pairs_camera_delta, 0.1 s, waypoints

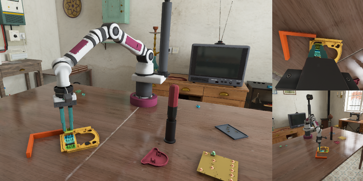R -277 149 743, -2 95 30, 91 -11 40, 16. Camera 416, 2 -95 -30

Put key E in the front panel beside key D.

position x=-1 y=+8 z=+4 grip=-4
